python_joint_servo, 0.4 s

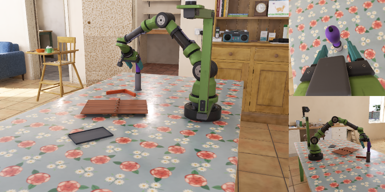R joints 20 41 2 76 -73 75 83, 463 -320 156, -10 -70 -71, -99 15 0, 66. Camera -163 1224 426, 33 -90 -27, -94 -35 0
arm.servo_j([0.349, 0.722, 0.027, 1.335, -1.277, 1.312, 1.457])
arm.gripper.move(0.066)

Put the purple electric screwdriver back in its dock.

arm.servo_j([0.282, 0.660, 0.022, 1.331, -1.275, 1.415, 1.402])
